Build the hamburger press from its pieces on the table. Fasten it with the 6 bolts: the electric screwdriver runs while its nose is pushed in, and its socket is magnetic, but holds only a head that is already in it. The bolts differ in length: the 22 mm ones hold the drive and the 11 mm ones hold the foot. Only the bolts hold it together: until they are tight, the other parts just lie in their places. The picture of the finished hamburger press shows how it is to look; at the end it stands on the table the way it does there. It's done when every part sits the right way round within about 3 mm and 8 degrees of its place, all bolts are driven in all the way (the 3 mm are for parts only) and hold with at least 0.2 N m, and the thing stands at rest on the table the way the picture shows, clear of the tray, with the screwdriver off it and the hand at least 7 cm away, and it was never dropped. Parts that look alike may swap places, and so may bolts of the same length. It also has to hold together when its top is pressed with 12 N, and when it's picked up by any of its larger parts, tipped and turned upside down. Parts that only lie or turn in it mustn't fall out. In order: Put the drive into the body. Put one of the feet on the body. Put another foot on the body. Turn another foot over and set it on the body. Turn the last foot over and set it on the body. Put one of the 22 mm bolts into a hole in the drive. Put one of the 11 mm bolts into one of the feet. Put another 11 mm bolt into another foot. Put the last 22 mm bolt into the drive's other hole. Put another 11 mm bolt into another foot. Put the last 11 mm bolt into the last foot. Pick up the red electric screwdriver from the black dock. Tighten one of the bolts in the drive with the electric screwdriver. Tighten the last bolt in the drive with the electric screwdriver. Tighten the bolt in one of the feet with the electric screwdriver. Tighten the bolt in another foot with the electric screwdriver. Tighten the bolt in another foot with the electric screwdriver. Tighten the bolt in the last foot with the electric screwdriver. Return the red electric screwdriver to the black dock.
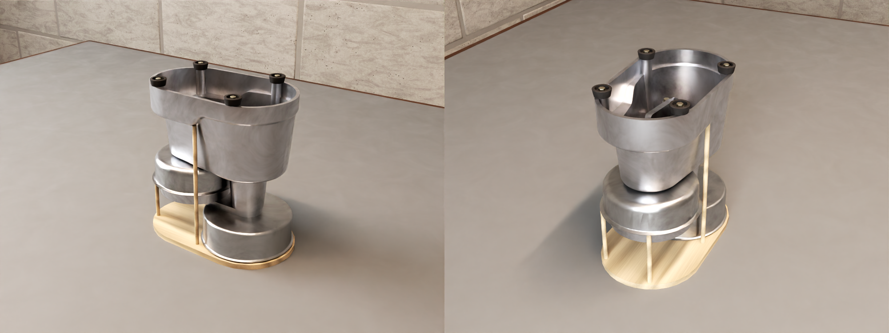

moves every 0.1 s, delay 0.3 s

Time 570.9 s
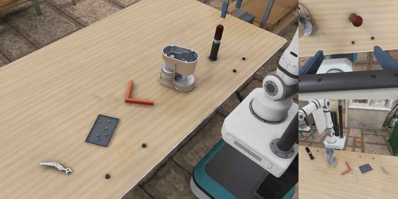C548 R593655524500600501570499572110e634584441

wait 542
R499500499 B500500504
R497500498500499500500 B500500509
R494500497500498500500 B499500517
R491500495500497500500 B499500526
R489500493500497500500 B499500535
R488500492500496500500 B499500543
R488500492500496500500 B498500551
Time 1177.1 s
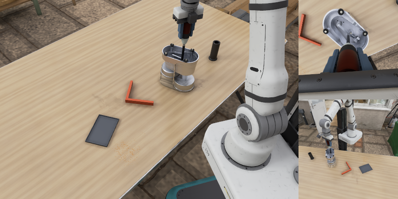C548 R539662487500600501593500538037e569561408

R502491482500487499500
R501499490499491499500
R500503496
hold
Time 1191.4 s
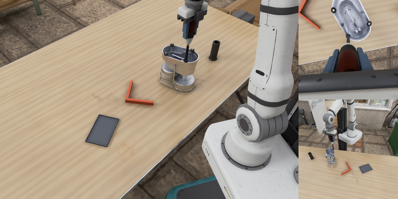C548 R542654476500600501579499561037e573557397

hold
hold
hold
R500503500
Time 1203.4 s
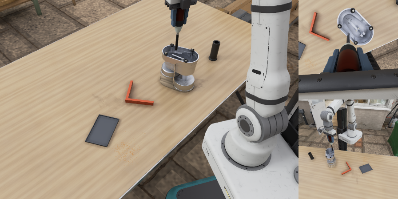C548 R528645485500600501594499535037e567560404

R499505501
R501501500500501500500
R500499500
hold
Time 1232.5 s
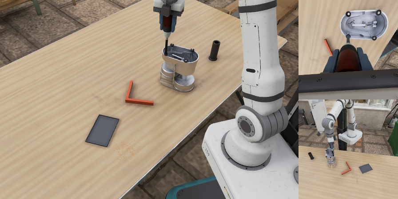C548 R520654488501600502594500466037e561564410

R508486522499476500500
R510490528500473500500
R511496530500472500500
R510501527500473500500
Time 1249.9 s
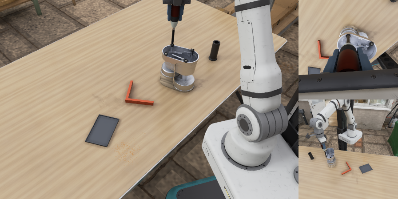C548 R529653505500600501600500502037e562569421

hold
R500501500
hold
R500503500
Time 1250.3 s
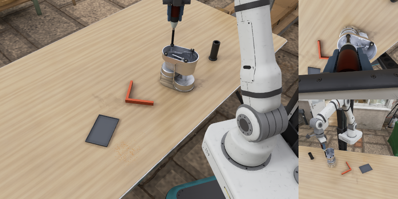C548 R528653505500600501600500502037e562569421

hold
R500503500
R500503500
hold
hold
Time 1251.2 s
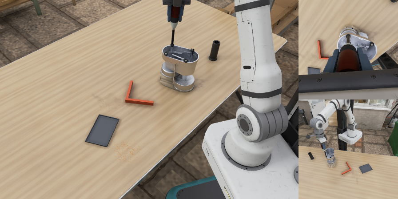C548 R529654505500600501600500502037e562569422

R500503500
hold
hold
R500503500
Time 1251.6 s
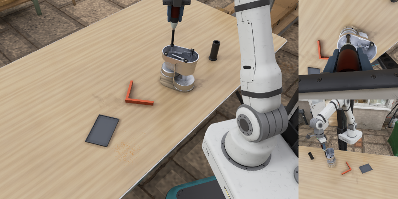C548 R529654505500600501600500502037e562570422

hold
hold
R500503500
hold
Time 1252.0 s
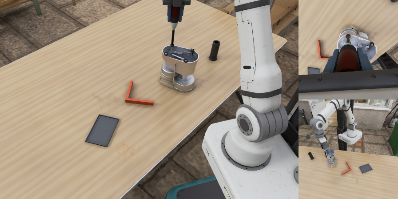C548 R529654505500600501600500502037e562570422

hold
R500503500
hold
hold
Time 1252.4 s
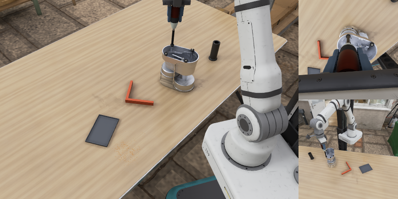C548 R529654505500600501600500502037e562570422

R500503500
hold
hold
R500503500
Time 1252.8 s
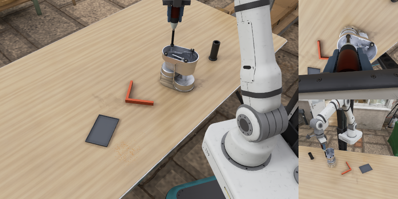C548 R529654505500600501600500502037e562570422

hold
hold
R500503500
hold
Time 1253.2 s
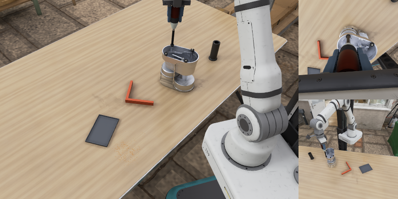C548 R529654505500600501600500502037e562570422

hold
R500503500
hold
hold
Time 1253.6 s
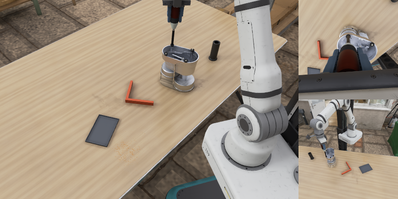C548 R529655505500600501600500502037e562570422

R500503500
hold
hold
R500503500
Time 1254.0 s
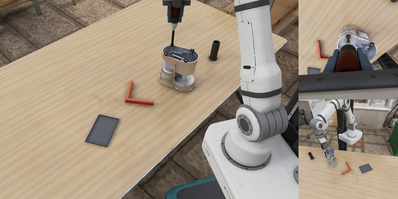C548 R529655505500600501600500502037e562570422

hold
hold
R500503500
hold
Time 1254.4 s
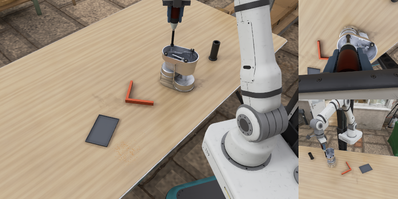C548 R529655505500600501600500502037e562570422

hold
R500503500
hold
hold
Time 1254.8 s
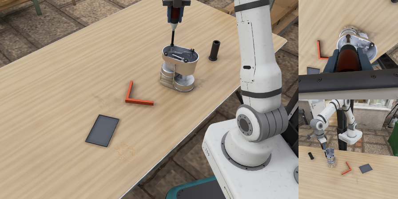C548 R528655505500600501600500503037e562570422

hold
hold
hold
hold
hold
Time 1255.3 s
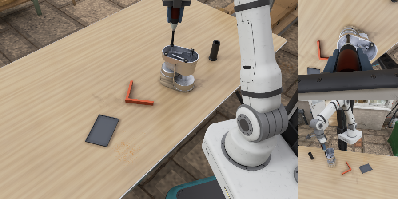C548 R529655505500600501600500503037e562570422

hold
hold
hold
hold
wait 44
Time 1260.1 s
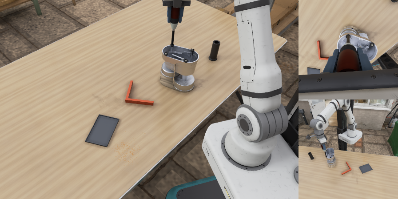C548 R529655505500600501600500502037e562570422

hold
hold
hold
hold
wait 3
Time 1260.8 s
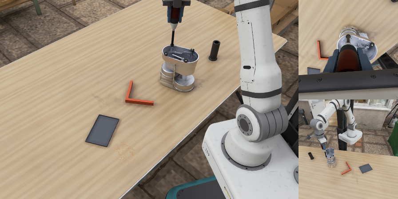C548 R529655505500600501600500502037e562570422

hold
hold
hold
hold
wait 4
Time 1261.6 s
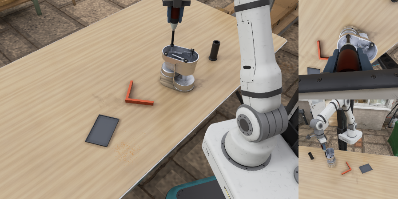C548 R529655505500600501600500502037e562570422

R500502500
R500501500
R500499500
R500496500
R501491500
R505484498
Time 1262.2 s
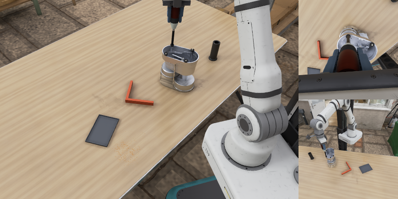C548 R529655505500600501600500502037e562570422

R514478495
R524479492
R535485489
R541494487
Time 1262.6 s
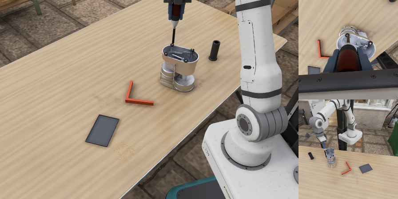C548 R530650504500600501600500502037e563569421

R538504488
R530511491500500499500
R517512494
R506508497
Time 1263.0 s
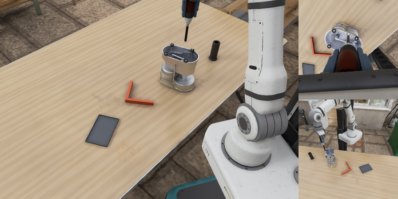C548 R545646500500600501600500502037e569564414

R501504499
hold
hold
hold
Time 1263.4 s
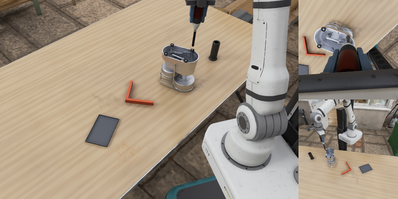C548 R551651497500600501600500502037e573562411

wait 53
R500499499500498500500
R500500497500495500500
R499501495500492500500
R499502494500490500500
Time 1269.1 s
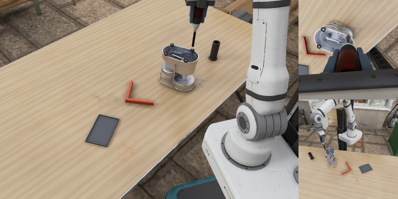C548 R551651498500600501600500502037e572562412

R499502495500491500500
R500501497500495500500
R500500498
hold
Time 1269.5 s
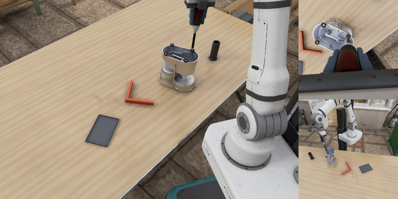C548 R551652496500600501599499515037e573562411

hold
R500499500
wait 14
R500500500
R500501500
R500501500
hold
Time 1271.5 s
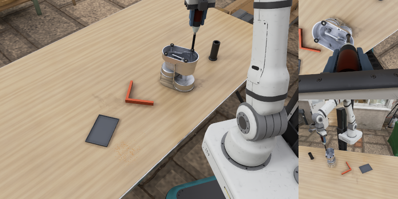C548 R551653495500600501598499517037e573562410

R500500500
hold
hold
hold
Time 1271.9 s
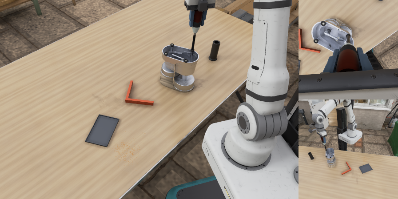C548 R551653495500600501598499517037e573562410

R501499500
hold
R501499500
R501499500
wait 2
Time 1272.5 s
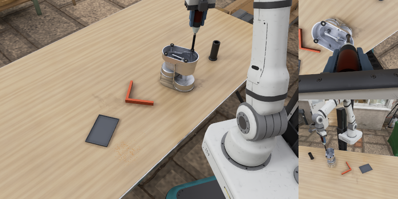C548 R551653495500600501598500517037e573562410

R500499500
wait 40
R500500500
hold
R500501500
R500502500
hold
R500503500
R500504500
R500504500
hold
R500503500
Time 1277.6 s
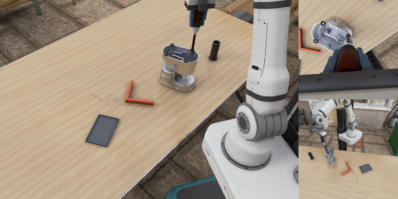C548 R551653495500600501598500517037e573562411

hold
hold
R500503500
hold
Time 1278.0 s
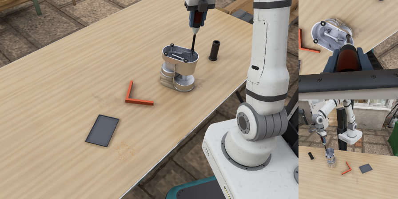C548 R551654495500600501598500517037e572562411

hold
R500503500
hold
hold
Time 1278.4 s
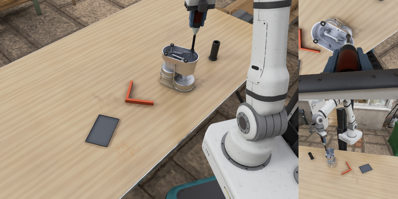C548 R551654495500600501598500517037e572562411

R500503500
hold
R500503500
hold
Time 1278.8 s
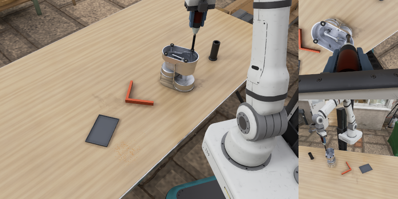C548 R551654495500600501598500517037e572562411

R500503500
hold
R500503500
hold
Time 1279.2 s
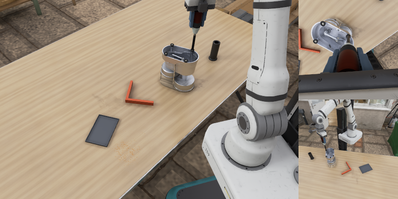C548 R551654495500600501598500517037e572562411

R500503500
hold
R500503500
hold
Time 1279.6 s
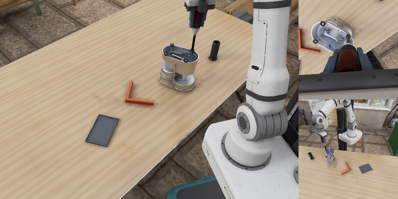C548 R551654495500600501598500517037e572562411

hold
R500503500
hold
hold
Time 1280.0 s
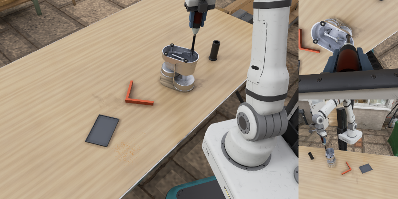C548 R551655495500600501598500517037e572562411

hold
R500503500
hold
hold
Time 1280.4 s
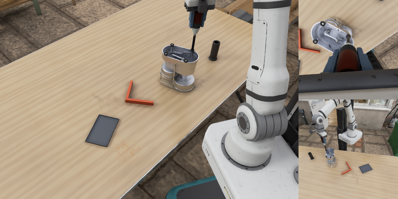C548 R551655495500600501598500517037e572562411

hold
R500503500
hold
hold
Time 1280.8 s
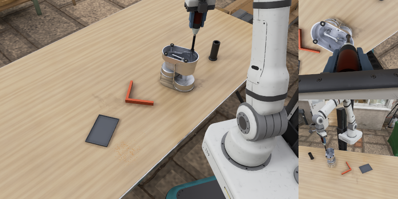C548 R551655495500600501598500517037e572562411

hold
hold
R500503500
hold
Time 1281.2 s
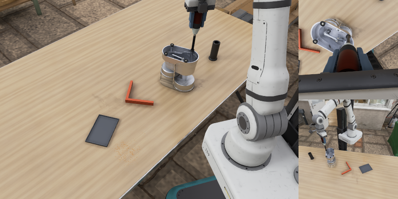C548 R551655495500600501598500518037e572562411

hold
hold
hold
hold
hold
hold
hold
hold
hold
hold
hold
hold
hold
hold
R500503500
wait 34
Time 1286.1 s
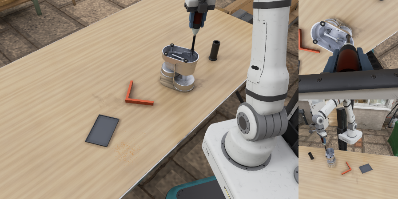C548 R551655495500600501598500517037e572562411

hold
hold
hold
hold
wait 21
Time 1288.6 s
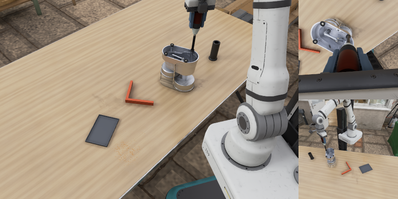C548 R551655495500600501598500517037e572562411

hold
hold
hold
hold
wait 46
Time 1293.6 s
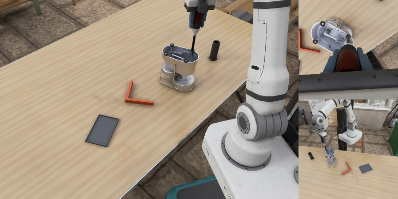C548 R551655495500600501598500517037e572562411

hold
hold
hold
hold
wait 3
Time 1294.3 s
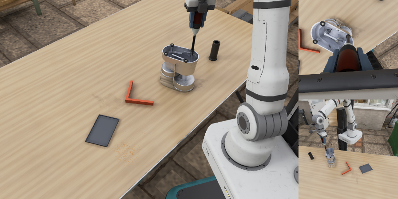C548 R551655495500600501598500517037e572562411

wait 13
R500502500
R500500500
R500497499
R501493500
R504486503
R509478510
R518480521
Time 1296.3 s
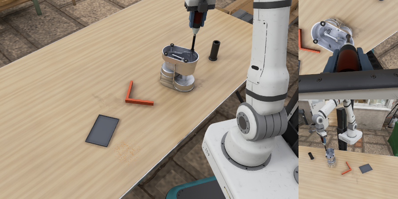C548 R551654495500600501598500517037e572562411

R527486531
R534493537
R536499539
R536504539
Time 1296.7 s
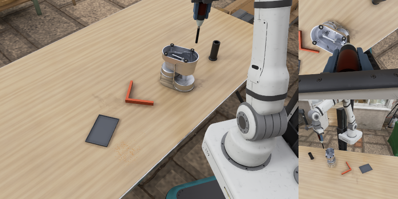C548 R555648500500600501598499517037e574563412

R535509539
R534514539
R533519538
R532525535
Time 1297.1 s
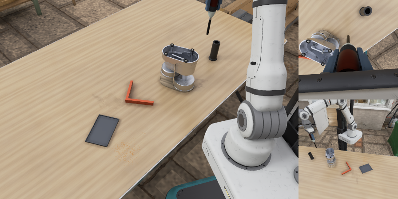C548 R572647518500600501598500517037e578569425

R528530530
R520534522
R512532514
R505523507
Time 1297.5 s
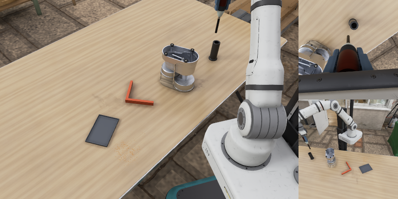C548 R586657534500600501599500517037e583581440

R501513502
hold
hold
hold
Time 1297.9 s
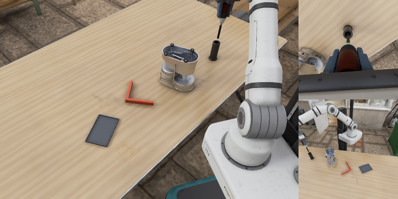C548 R590669539501600501598499517037e586589448

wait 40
R500500500
R500503500
R499509500
R499517500
